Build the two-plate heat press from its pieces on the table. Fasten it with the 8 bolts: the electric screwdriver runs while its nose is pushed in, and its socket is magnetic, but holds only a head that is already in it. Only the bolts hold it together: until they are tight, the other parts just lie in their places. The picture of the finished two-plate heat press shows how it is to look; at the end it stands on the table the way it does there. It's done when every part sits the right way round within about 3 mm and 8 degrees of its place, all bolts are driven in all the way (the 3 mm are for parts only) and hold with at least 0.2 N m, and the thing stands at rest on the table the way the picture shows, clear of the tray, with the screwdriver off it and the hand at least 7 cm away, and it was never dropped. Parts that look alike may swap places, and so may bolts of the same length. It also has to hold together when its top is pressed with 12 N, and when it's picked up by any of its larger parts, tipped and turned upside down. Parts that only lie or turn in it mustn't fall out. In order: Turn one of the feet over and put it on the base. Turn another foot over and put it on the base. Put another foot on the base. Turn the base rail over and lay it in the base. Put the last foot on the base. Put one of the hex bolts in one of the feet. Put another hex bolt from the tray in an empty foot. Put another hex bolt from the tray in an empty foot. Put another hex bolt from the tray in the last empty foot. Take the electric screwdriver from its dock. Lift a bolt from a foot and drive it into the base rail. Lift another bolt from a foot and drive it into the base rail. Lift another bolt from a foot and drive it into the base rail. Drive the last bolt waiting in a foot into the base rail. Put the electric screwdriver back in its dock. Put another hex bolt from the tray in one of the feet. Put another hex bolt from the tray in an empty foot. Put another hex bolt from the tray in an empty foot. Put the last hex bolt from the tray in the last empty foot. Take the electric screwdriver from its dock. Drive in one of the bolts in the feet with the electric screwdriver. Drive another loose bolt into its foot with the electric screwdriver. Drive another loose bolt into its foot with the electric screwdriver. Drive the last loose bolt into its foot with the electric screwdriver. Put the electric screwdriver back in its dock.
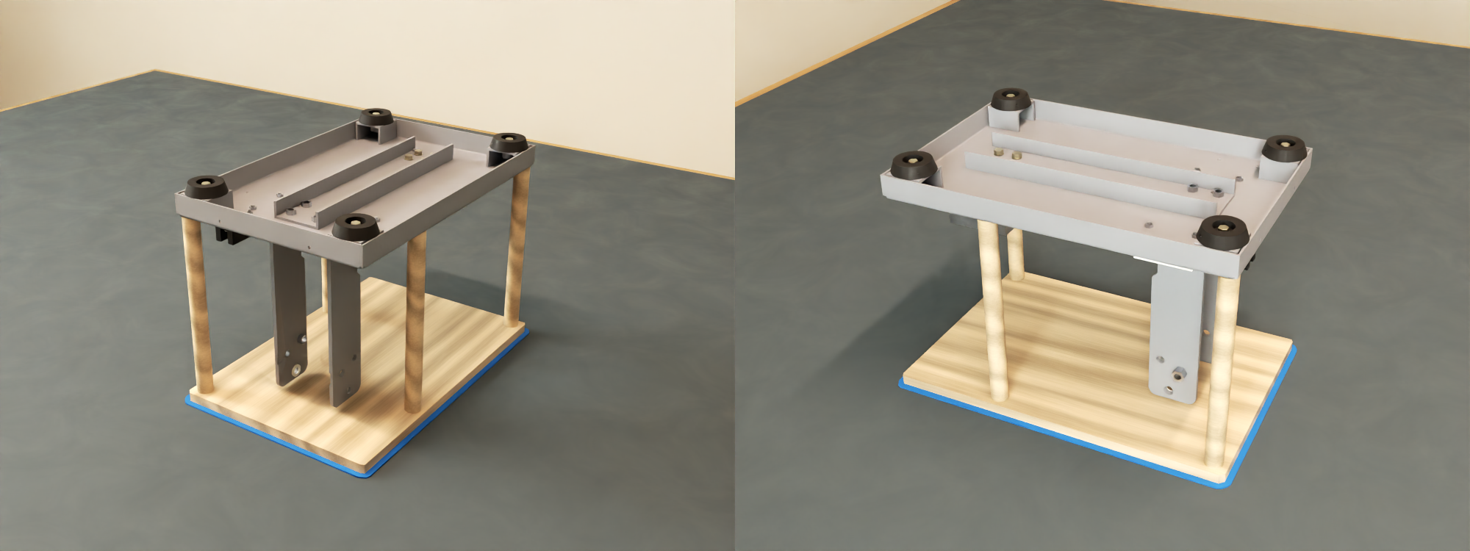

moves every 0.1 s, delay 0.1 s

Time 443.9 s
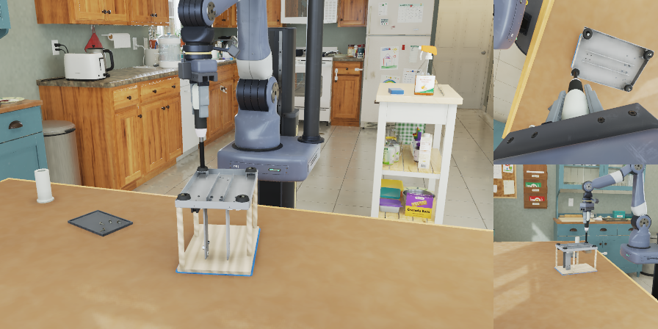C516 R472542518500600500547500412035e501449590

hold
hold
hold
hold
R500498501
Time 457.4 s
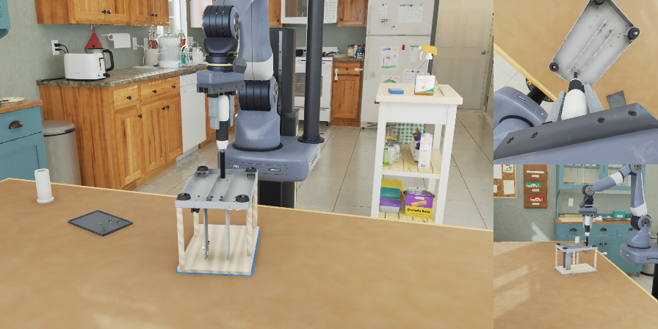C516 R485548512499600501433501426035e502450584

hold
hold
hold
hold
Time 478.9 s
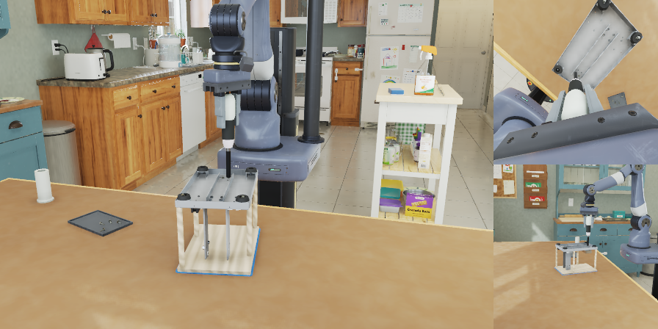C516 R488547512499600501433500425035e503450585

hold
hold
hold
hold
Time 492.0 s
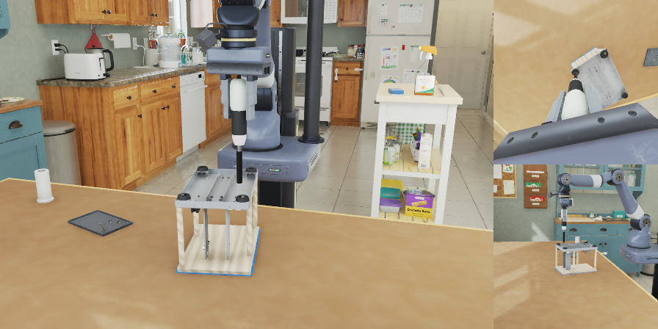C516 R496534464500600501407500537035e502468548

R499505506495500496500
R498510511492500492500
R497512512492500493500
R497513508494500495500
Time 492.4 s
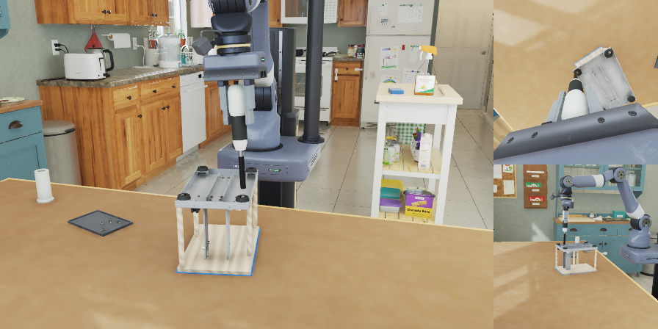C516 R495538467508599492408511537035e501463554

R499509505
R499504503
R500500501
R500500501
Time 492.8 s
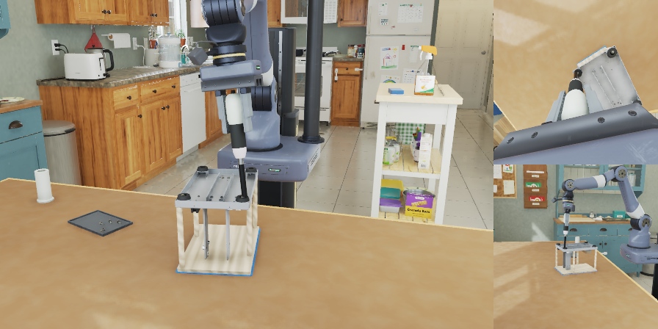C516 R495542468511599490408514536035e500462556

R499499502
R498499503
R498499504
R498500504
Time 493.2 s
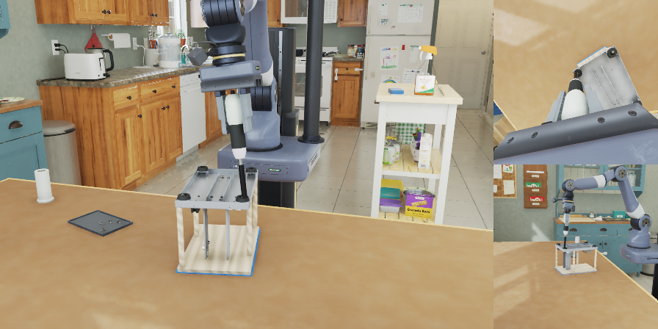C516 R494542469511599489408514536035e500462556

R498500503
R497501503500498500500
R496501504499490501500
R496502505497480502500
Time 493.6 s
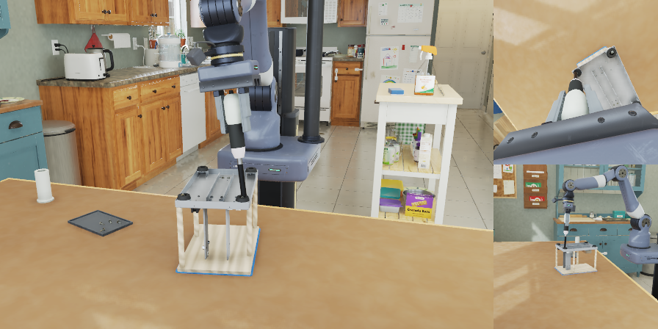C516 R493542470512599488405515526035e499462557

R496502505495467504500
R497502504494456505500
R498501502494450507500
R500500501495449509500
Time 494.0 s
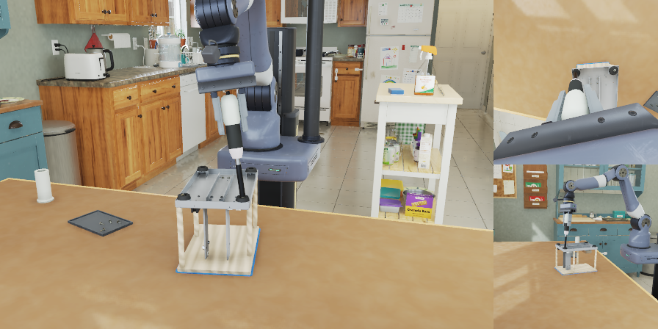C516 R493542470514598487405509470035e499461558

R502500499497450510500
R503499498499451510500
R504499495501449511500
R506499494502449510500
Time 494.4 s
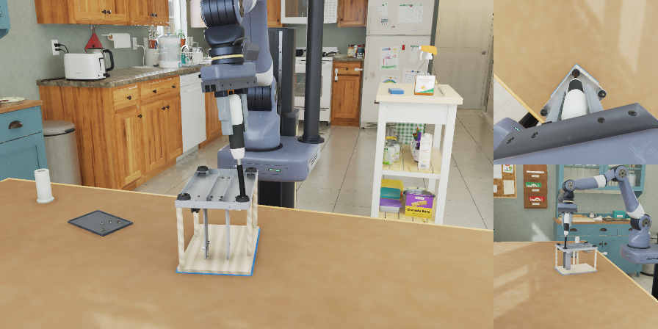C516 R494542469508599492451497413035e500463555

R507500493504448510500
R507500494504449508500
R504500497503451505500
R501500500501457502500
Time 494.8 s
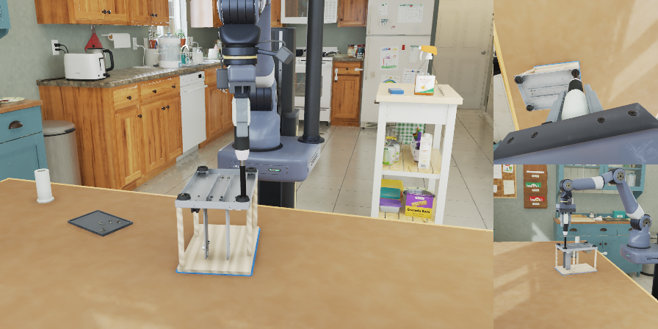C516 R497542466500600500525501403035e503467549

R499500501500473501500
hold
R499500501500498500500
hold
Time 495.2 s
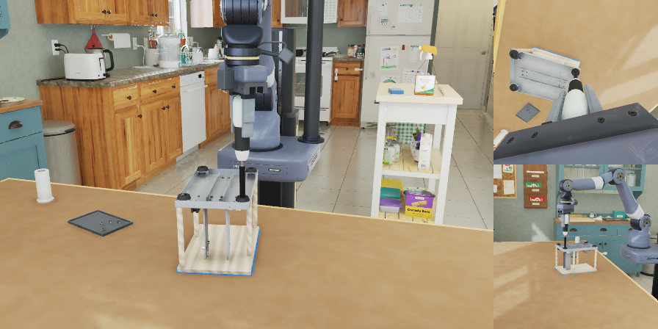C516 R497542466499600500547501412035e503467549

hold
hold
hold
hold
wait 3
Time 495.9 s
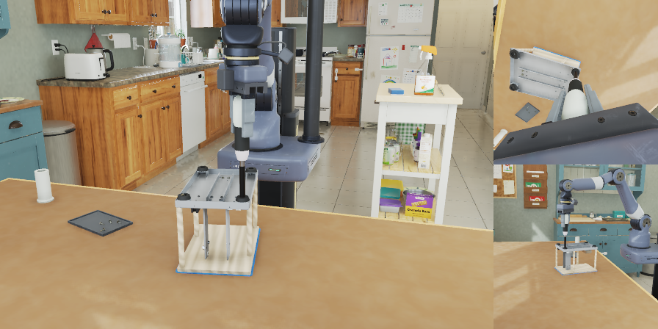C516 R497542466499600500547501412035e503467549

hold
R500499502
R500498502
hold
R500497501
R500496501
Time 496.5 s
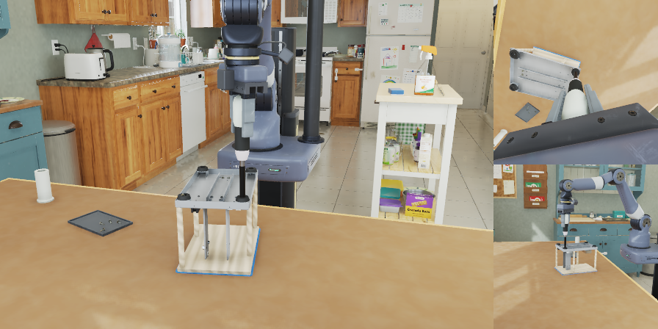C516 R497542466499600500547501412035e503467549

R500495502
hold
R500496501
R500496501
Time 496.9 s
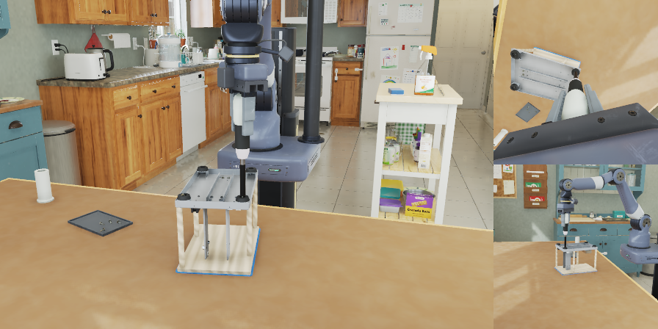C516 R497541466499600500547501412035e503467549

R500495501
R499493502500501500500
R498487504500505500500
R498483509499511500500
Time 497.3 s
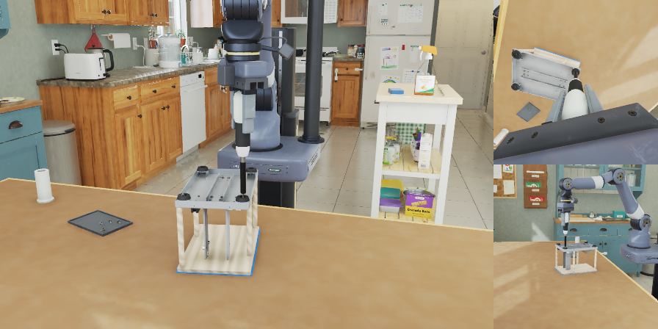C516 R497539466499600501546501411035e503467550

R496486519499520500500
R494491526500528500500
R493495529500532500500
R495497527500531500500
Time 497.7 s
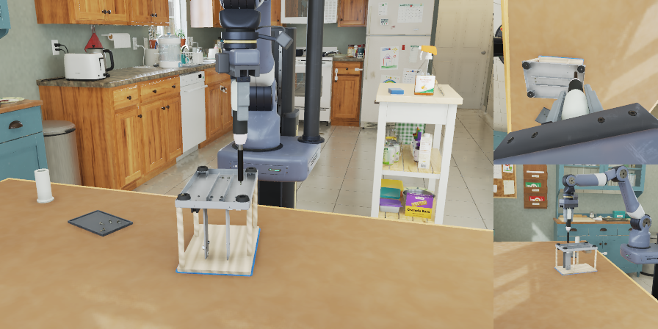C516 R495534474499600500514500401035e503460559

R495498527501532500500
R494498527501532500500
R493499527500532500500
R494499529500531500500
